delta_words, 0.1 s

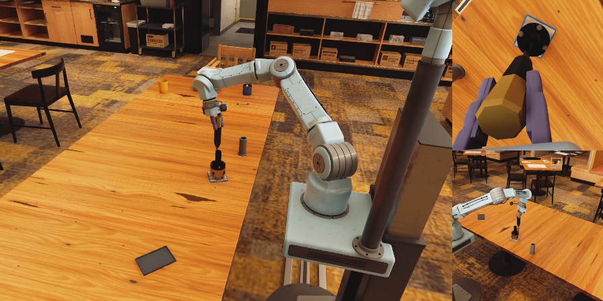R -17 628 1312, 26 94 -22, -66 1 -75, 30. Base. Camera 881, 2 49 87, 100 -4 0

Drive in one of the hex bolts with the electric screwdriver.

R right 1 down 5 tipaway 0 close 9 B500500500
